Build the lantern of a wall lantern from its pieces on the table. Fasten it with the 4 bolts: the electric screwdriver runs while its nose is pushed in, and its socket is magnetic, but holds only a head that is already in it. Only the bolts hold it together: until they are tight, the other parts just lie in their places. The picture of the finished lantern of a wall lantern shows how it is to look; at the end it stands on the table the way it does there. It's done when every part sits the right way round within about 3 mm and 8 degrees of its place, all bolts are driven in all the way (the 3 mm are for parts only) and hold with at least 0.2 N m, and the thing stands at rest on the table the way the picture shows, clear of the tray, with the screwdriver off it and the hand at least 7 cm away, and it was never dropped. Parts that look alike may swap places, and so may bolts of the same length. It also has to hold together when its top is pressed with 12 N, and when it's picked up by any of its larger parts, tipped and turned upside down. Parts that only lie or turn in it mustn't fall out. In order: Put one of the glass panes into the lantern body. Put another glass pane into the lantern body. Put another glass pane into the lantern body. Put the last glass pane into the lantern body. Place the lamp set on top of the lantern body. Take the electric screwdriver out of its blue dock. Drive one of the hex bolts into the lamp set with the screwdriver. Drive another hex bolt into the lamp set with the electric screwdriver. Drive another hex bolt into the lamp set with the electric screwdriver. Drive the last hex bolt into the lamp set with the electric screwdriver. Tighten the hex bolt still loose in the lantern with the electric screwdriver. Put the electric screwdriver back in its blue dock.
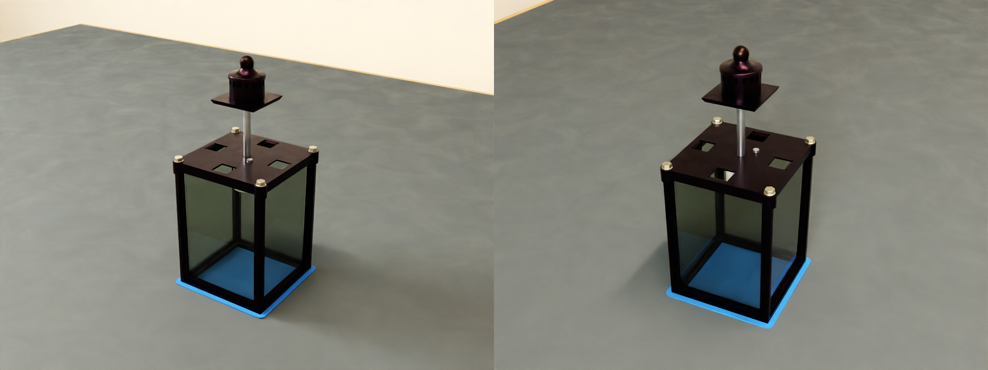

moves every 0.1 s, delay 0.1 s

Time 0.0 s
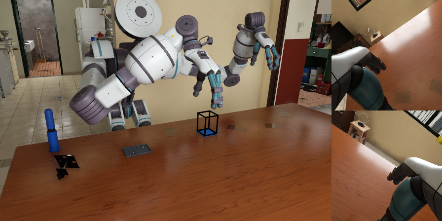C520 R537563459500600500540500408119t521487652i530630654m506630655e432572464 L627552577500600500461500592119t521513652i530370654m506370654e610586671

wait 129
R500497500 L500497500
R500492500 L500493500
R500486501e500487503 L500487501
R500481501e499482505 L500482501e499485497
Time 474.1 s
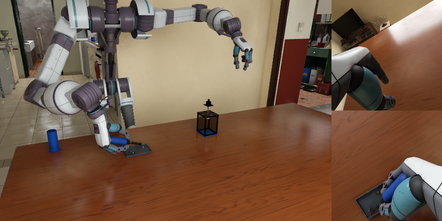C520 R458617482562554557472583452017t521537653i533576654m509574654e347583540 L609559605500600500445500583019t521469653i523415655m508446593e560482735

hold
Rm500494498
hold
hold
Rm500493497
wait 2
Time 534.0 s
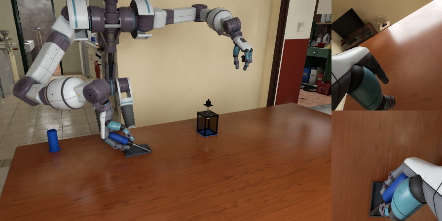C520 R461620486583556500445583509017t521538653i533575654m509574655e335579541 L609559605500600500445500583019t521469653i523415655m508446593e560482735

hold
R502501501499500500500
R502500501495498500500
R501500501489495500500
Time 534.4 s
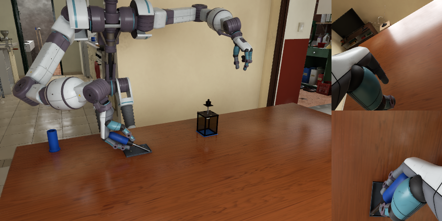C520 R461620486583556499445583508017t521538653i533575654m509574655e335579541 L609559605500600500445500583019t521469653i523415655m508446593e560482735

R501500501485493500500
R501500501483492500500e487497504
R501500501482491500500t504521493
R502500501481491500500
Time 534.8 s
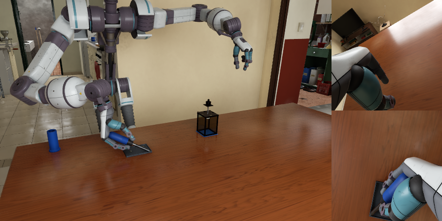C520 R461620487584555496445583486017t521538653i533576654m509574655e331579543 L609559605500600500445500583019t521469653i523415655m508446593e560482735

R501501501481491500500
R501501501481492500500
R501501501481492500500e487499507
R501501501481492500500
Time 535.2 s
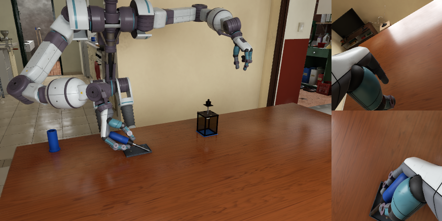C520 R461620487584553492449575459017t521538653i533576654m509574655e326578545 L609559605500600500445500583019t521469653i523415655m508446593e560482735

R501501501481491500500
R501501501481492500500t504521494
R501501501481492500500
R501501501481492499500e489502510
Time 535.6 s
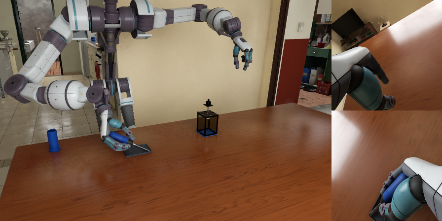C520 R461620487585551490454564438017t521538653i533575654m509574655e321578548 L609559605500600500445500583019t521469653i523415655m508446593e560482735

R501502500482492499500
R501502500483492500500
R501501500
R501500500498500500500
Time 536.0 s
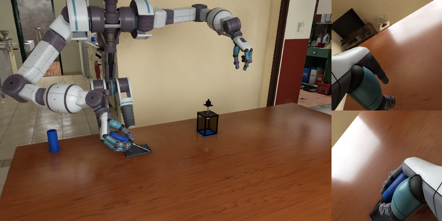C520 R461620487587548488464544418017t521538653i533575654m509574655e316579552 L609559605500600500445500583019t521469653i523415655m508446593e560482735

R502500500508504500500
R502500500514507500500
R502499499518509500500e511497489
R501499499519509500500
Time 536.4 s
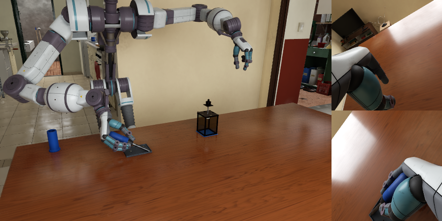C520 R461620487587548488461551424017t521538653i533575654m509574655e317579551 L609559605500600500445500583019t521469653i523415655m508446593e560482735

R501499499518508501500
R501500500516507501500
R499498500510505501500
R496497500505502501500
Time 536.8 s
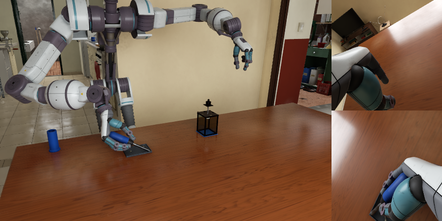C520 R461620487586551490453567443017t521538653i533575654m509574655e321578548 L609559605500600500445500583019t521469653i523415655m508446593e560482735

R492495500
R489493499e489493498
R488493500
R490494500
